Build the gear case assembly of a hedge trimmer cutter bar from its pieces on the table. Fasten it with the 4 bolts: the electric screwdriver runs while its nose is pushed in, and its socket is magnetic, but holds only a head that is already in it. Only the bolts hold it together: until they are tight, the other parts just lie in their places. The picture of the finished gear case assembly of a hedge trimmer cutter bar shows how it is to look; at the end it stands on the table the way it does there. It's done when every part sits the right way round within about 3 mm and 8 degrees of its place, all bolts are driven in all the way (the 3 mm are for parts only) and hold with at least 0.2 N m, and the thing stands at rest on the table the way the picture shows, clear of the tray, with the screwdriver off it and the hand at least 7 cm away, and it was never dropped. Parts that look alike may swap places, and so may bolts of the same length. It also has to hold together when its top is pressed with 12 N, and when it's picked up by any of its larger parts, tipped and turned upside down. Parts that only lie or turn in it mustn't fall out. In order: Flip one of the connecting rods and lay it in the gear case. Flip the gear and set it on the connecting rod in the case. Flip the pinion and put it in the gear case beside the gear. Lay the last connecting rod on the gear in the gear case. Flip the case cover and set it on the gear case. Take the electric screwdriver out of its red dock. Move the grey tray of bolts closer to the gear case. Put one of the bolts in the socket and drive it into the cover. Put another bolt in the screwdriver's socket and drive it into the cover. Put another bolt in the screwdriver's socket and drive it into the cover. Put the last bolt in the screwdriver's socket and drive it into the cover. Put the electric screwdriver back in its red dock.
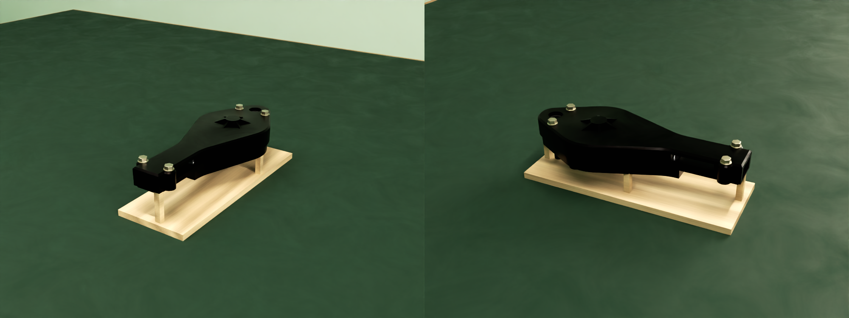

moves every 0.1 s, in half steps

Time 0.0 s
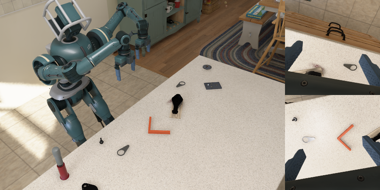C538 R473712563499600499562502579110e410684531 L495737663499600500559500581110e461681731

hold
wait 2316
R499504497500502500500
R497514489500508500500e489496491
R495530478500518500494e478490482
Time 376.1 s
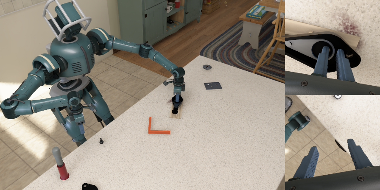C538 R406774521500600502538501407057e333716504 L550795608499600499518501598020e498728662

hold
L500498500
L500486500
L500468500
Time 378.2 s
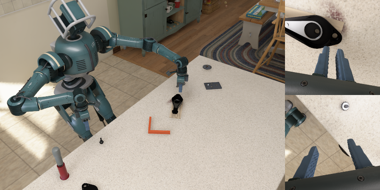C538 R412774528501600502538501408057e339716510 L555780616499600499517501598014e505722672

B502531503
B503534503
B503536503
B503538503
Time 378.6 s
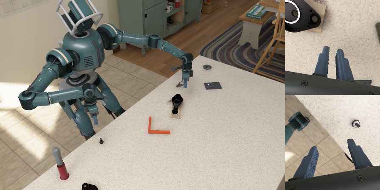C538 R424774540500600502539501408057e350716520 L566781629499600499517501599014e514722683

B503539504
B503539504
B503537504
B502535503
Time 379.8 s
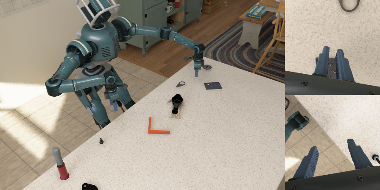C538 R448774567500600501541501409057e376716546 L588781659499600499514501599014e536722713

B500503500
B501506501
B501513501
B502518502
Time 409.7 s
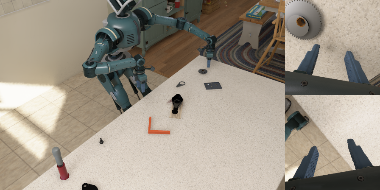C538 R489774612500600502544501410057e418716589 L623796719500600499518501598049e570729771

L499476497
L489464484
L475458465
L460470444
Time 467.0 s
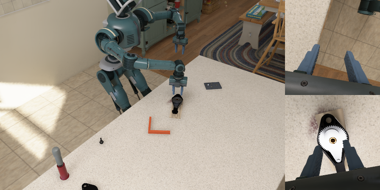C538 R550782606498600502597502477040e476712600 L565773732500600499415500553049e558722806

B500497499
B499492498
B498485496
B498478495
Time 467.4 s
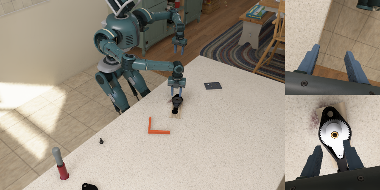C538 R547782602498600502597502476040e473712597 L563773728500600499416500554049e556722803

B497473493
B497469492
B496466491
B497464492
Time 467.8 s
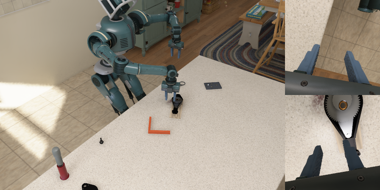C538 R537782592498600502597502474040e463712587 L556773717500600499417500555049e550722791

B496464492
B497466492
B497469492
R500500500 B497474493
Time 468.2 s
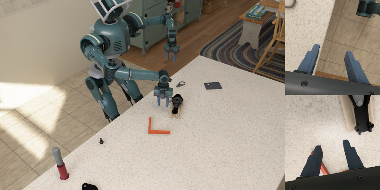C538 R525782578499600502596502472040e450712576 L546773703500600499418500557049e543722778

B497479494
B498485496
B499492498
B500496499
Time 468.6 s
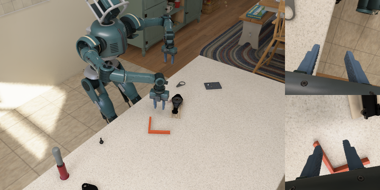C538 R519782572499600502596502471040e444712570 L542773696500600499419500558049e539722771

B500494499
B500488497
B499480495
B499474493
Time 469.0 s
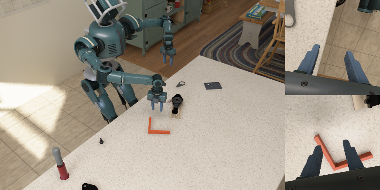C538 R514782567498600502595502470040e440712567 L538773691500600499419500559049e537722767

B499469493
B499466492
B499464492
B499465491
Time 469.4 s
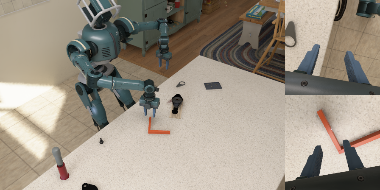C538 R504782555499600502595502468040e429712556 L530773679500600499421500561049e530722754

B498466491
B498468492
B499471493
B500476495
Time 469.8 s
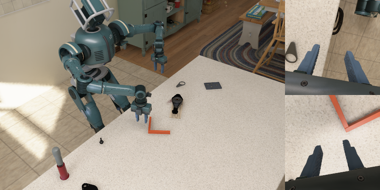C538 R491782542499600502594502465040e417712545 L521773665500600499422500563049e523722741

B500482496
B499489497
hold
hold
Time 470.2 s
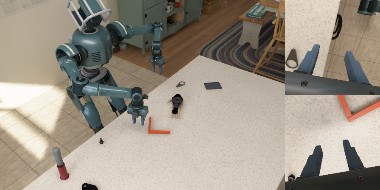C538 R487782538499600502594502465040e412712541 L518773661500600499423500563049e520722736

hold
hold
hold
hold
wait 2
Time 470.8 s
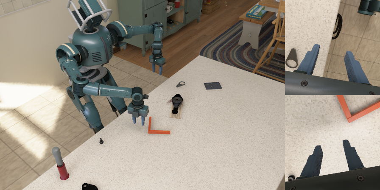C538 R487782539499600502594502465040e413712542 L518773661500600499423500563049e520722736

hold
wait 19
R494500498500500500503
R482500495500498500500
R458500488500496500493
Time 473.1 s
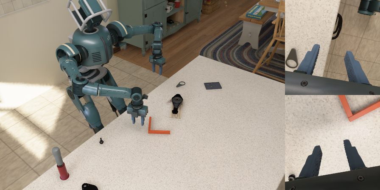C538 R487782538499600502594502465043e411712541 L518773661500600499423500563049e520722736

R431500478500492500500
R411500472500490500495
R402500471500490500500
R398500471500490500497
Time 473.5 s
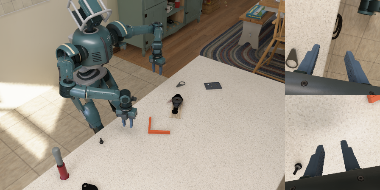C538 R469782533499600502596501471032e394711535 L518773661500600499423500563049e520722736

R398500471500488500500
R399500472500488500497
R401502473502488501500
R406504476502490501497
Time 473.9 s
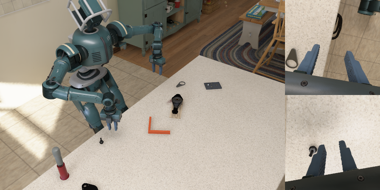C538 R448782528499600501598501479026e373711534 L518773661500600499423500563049e520722736

R412512475500492500500
R428524479500492500500
R449536484
R472542492
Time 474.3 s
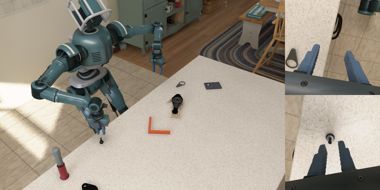C538 R433787523500600502599501485023e360712536 L518773661500600499423500563049e520722736

R488540497499498502500e500504500
R498528499500498500503
hold
R500504500500500500497
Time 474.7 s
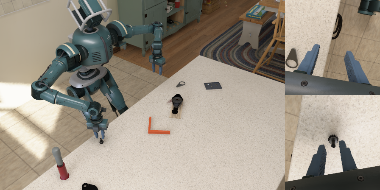C538 R432793523499600502599501486026e360713536 L518773661500600499423500563049e520721736

hold
hold
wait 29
R500506500
R501512498499500502500
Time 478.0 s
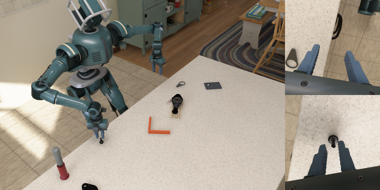C538 R432793523499600502599501486022e360713536 L518773661500600499423500563049e520721736

R501516498
R504516498
R503512499
hold
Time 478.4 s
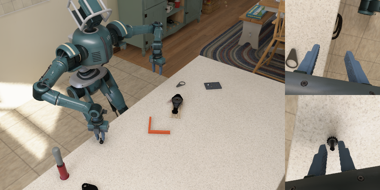C538 R432796523499600501599502486022e361714536 L518773661500600499423500563049e520721736

hold
R498500499500500500478
hold
R500500500
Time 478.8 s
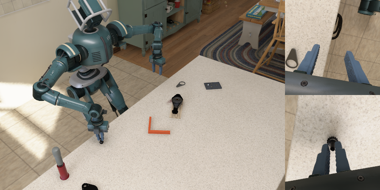C538 R432796523499600501599502486008e361714536 L518773661500600499423500563049e520721736

hold
hold
hold
hold
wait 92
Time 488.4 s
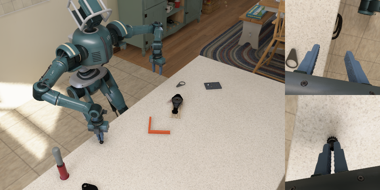C538 R432796523499600501599502486007e361714536 L518773661500600499423500563049e520721736

R500494500 L499498497499500502500
R500482500 L499496490495498504500
R503466502501500498500 L497492482492496509503
R509448508505498496500 L495488471486494515500
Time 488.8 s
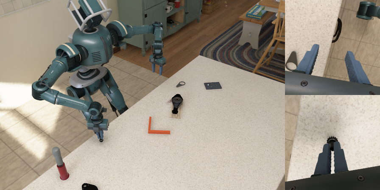C538 R432791523499600502599501486007e360714536 L518772658495600495421499562052e520721736

R520440517508494491500 L494484461482492522494
R537444531516490482500 L494482454478490524500
R552454542522488476500 L492482452478490524496
R556462547524488473500 L493480451478490524500
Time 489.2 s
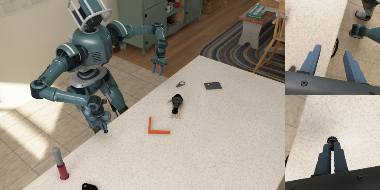C538 R441780530512598514599489492007e359712536 L516768649480596479418495557044e521722734

R556466550525488471500 L493480451478490524500
R558468551525486471500e508500498 L495478452478490524500
R556470550525486471500 L495478455478490524496
R557470548525488471500 L495478455480490525500
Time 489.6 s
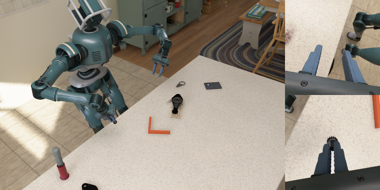C538 R453774541529590533595470498007e361712536 L515764639466586463415488552040e521723733

R556468547525488471500 L494478454480490525500
R556466547524488470500 L494478454480492525500
R556464547522488469500 L495478455478492527497
R557464548522490469500 L495476452478492527500
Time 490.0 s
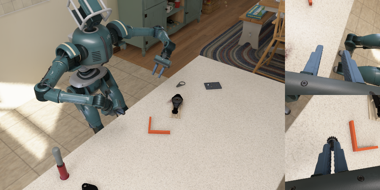C538 R465766551544575550587450499007e364715535 L514759630453572449415480549037e522726730

R559464549522490469500e524514496 L494478454478492527500
R557464548522490469500 L494476454481492526500
R556460547520492468500 L494476456481494526497
R556460547521492466500 L495474455480494528507
